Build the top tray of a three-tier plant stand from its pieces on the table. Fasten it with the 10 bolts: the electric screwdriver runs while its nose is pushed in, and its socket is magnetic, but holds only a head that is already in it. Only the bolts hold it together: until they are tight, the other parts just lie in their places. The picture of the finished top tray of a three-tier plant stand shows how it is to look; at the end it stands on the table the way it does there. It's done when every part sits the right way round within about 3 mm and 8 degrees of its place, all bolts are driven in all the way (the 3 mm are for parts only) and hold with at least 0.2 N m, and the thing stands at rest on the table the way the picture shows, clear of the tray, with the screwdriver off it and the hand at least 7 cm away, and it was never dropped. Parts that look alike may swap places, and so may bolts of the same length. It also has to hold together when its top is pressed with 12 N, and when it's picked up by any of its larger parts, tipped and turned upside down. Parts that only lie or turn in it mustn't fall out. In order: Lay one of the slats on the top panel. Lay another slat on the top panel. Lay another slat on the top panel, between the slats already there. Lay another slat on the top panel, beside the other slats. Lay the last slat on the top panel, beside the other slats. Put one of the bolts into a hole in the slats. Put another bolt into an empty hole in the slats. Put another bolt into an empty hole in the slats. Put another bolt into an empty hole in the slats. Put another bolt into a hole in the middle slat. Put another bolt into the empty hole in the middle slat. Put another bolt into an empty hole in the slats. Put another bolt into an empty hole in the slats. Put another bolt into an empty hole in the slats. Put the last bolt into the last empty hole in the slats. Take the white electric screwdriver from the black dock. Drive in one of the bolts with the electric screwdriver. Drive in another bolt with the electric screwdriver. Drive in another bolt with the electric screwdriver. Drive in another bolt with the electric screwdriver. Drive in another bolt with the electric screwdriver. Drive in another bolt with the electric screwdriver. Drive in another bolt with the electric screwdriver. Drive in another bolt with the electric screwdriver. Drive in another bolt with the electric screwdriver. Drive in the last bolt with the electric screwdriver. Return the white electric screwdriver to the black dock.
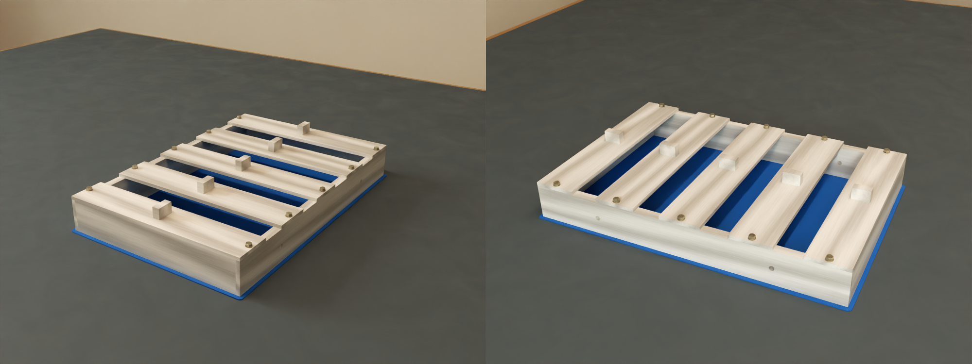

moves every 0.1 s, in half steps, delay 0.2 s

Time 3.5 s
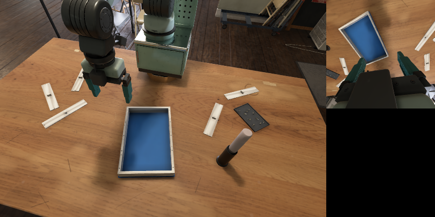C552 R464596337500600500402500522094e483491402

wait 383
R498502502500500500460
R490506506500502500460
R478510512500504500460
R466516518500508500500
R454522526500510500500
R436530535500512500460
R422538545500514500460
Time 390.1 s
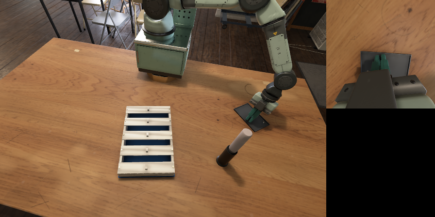C552 R609660362476595480436500577018e582550418

hold
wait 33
R500496500
R500490500
R500478500500500502500
R500468500498500504500
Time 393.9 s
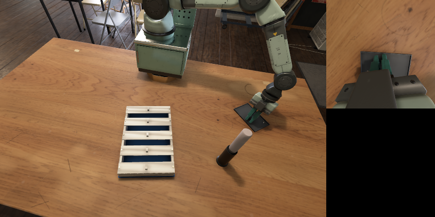C552 R609659362476595480436500577011e582549418

R500464500494500508500
R500468500490500512500
R500478500490500512500
R500486500492500508500
R500492500496500506500
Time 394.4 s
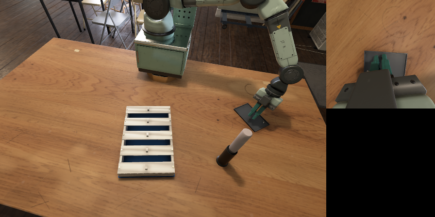C552 R609652362470592475436500577011e583547423

hold
R500500500
hold
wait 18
R500502500498500502500
R500504500494500504500
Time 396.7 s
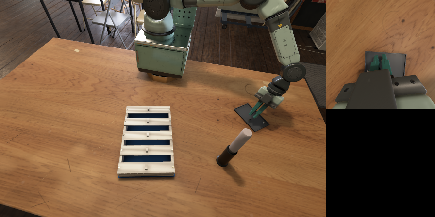C552 R609651362467591473436500577011e584548424

R502508502490498512500
R502510500484498518500
R502516500480500524500
R502516500478500528500
R502518502478500528500
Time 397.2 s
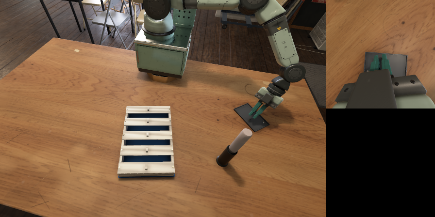C552 R609654362455581462436500577011e586557429

R502516502478500526500
R500516502482500522500
R500514500488500514500
R500514498494500508500
R500512500
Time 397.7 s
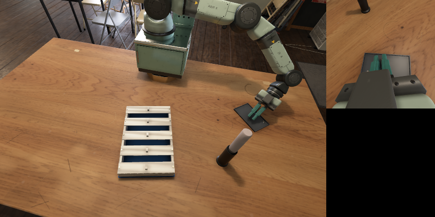C552 R610657362442565451436500577011e587576431

R500510500
hold
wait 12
R500502502500500500489
hold
hold
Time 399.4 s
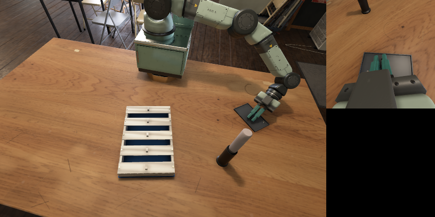C552 R610659362441564451436500577011e587579430

hold
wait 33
R500500500
R500494500
R498484500
R488472502502502498500
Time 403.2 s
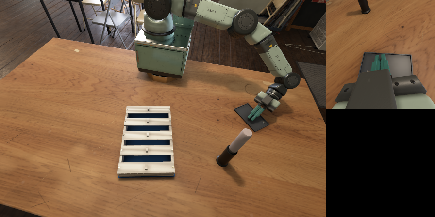C552 R610658362441564451436500577006e587579431

R472464502502506496500
R446464504506510492500
R420470507508516488500
R404474509510520486500
R398476509510522484500
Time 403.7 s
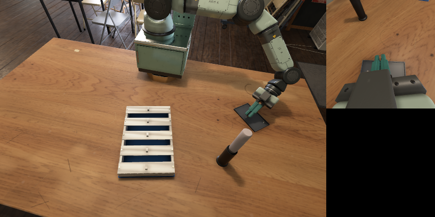C552 R597650363442570459443500582006e588562435

R396478507510520484500
R392478507510522484500
R394480507510522484500
R394480507508522482500
R396480507508520482500
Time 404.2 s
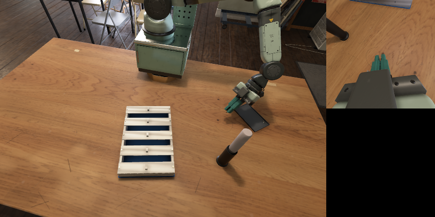C552 R570645365447581476459500591006e583539431

R396482509508520484500
R394486507506522482500
R394488507506522482500
R394488505506522482500
R398488507504522482500
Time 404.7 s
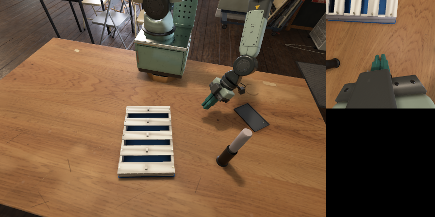C552 R545641366457589488475500597006e570521419

R394492505502522480500
R396496505502520480500
R396498505502520482500
R394498505502522482500
R398500505502522480500
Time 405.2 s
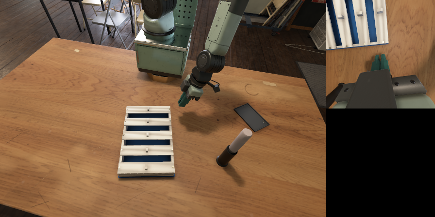C552 R519640367471596498493501600006e548509400

R396502505500522480500
R394504505498522480500
R394506505498522480500
R392504503498522480500
R392504503496522482500
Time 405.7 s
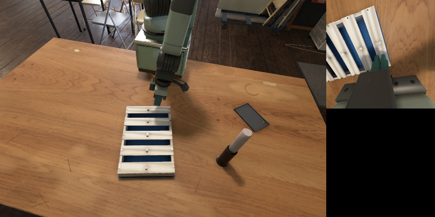C552 R490640369490599501514500599006e511503386

R396504503496522482500
R406504505496520482500
R416506503496518484500
R430510501496514488500
R450516500496510492500
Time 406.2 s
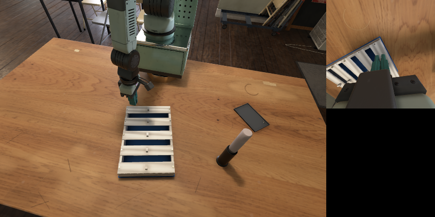C552 R468641369504600499530500595006e473504389

R470520500498506496500
R488522500
R496520500
hold
R500504500
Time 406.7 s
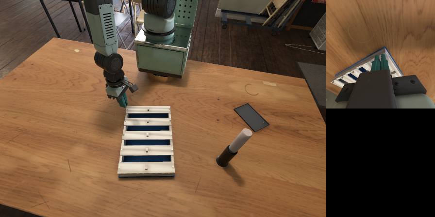C552 R461646369507600497535500594006e462509390

R500500500
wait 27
R502502500
R502506500
R502510498
R502514498
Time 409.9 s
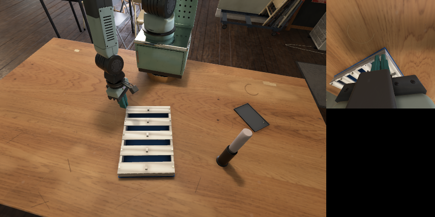C552 R461647369507600497534500594006e462509389

R502514498
R500510498
R500504498
R500502500
hold
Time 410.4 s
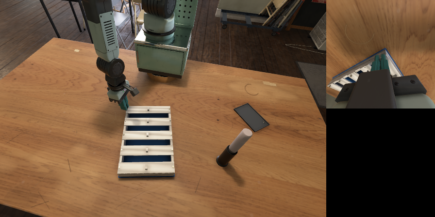C552 R461650368507600497534500594006e461512388

hold
hold
hold
hold
R502502500
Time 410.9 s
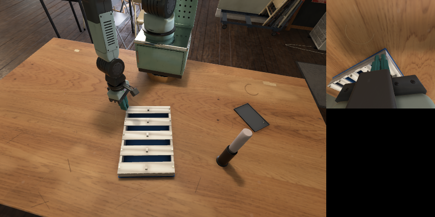C552 R461650368507600497534500594006e461512388

hold
R504502500
R504502500
R504502498
R504504500498500496500
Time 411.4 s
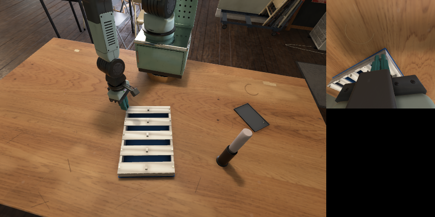C552 R462650368507600497534500594006e461512387

R502504500496500488500
R500504502492500478500
R500504502490500474500
R500504502490500472500
R500504502490500472500
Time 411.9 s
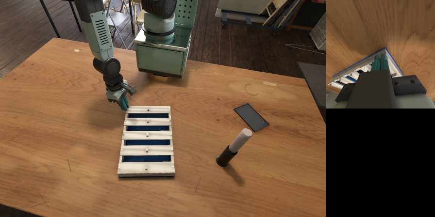C552 R461651368522597491535501594006e448515395

R500504500492500476500
R500502500494500486500e454524536
hold
R500500500
hold
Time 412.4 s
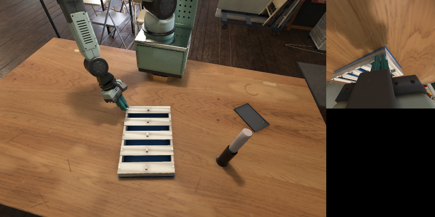C552 R461651369535593487535500594006e433521405

hold
R500500500500500500514
R500500500500500500505
hold
hold
hold
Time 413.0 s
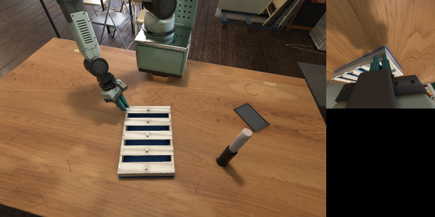C552 R461651369535593487535500594011e433521405

hold
hold
hold
hold
hold
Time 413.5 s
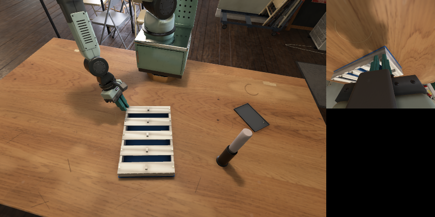C552 R461651369535593487535500594011e433521405

hold
hold
hold
hold
hold
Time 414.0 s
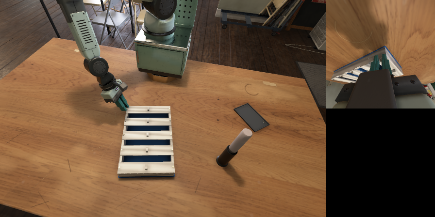C552 R461651369535593487535501594011e433521405

hold
hold
hold
hold
hold
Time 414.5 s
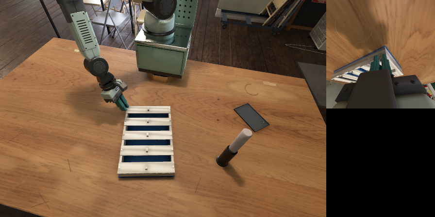C552 R461651369535593487535501594011e433521405

hold
hold
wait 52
R500494500
R500484500500498500489
R510476500500490500500
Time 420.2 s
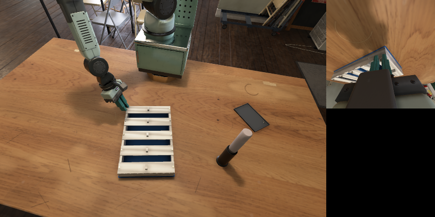C552 R461650369535593487535500594011e433520405

R524472502500480502500
R538472502502470502500
R544478502502464504500
R548484502500462504500
R548486502500460502500
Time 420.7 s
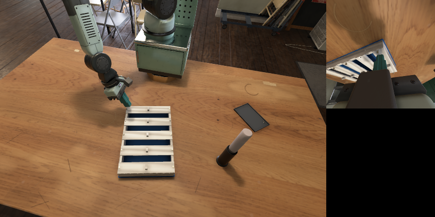C552 R469644369535594495513500599000e441514403

R548486502500462502500
R548488502500460502500
R548490502500462504500
R546490502500460504500
R546488502500460502500
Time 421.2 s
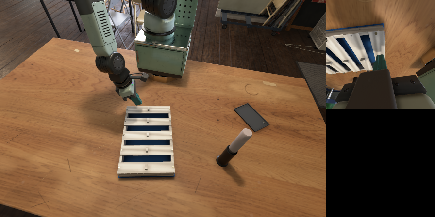C552 R480641369532594505482501598000e451510396

R546488500500460502500
R546488500498460502500e538492482
R544490500498462502500
R544490502500462502500
R546488500498460504500
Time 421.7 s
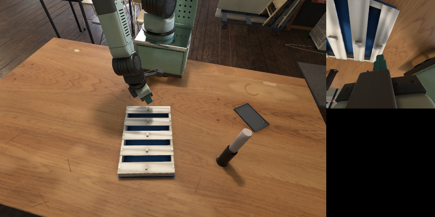C552 R493638370526595516446501584000e462508391

R546488500498460504500
R546488500498462502500
R546488498498462502500
R544490500498462502500
R544490498498460502500
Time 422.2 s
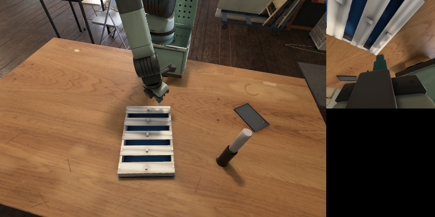C552 R505635370516596521420500560000e474505387

R546490498498460500500e532500492
R546490498498460500500
R544492500498462500500
R544494498496462502500
R546494498496460502500
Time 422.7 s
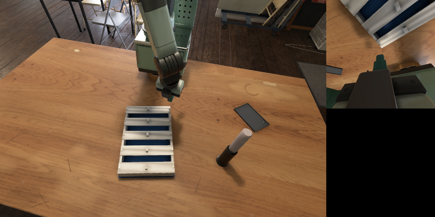C552 R516633369508597524404500529000e484505385

R546494498496460500500
R546494498498460500500
R546496498498462500500
R546498498496462500500
R546498498496460500500
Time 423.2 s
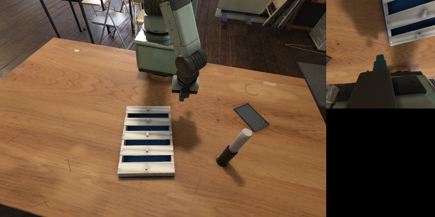C552 R528631369499598522400500495000e494505383

R546498496498460500500e526510490
R546498496498460498500
R546500496496460498500
R548500498496462498500
R548500498498462498500
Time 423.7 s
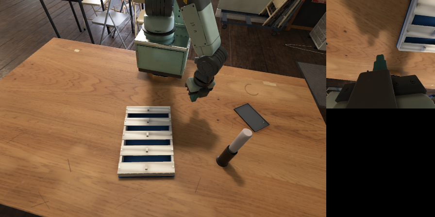C552 R540631368493598517408500460000e501507381

R548500496498460498500
R546502496496460498500
R548504498496460498500
R548504498498460498500
R548504496498462498500
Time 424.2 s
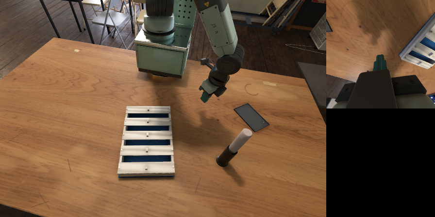C552 R551632367489599512425500434000e510510380

R548506496498462498500
R550506496498460498500
R546506496498460498500
R548506496498462496500
R548508498498462496500e522522490
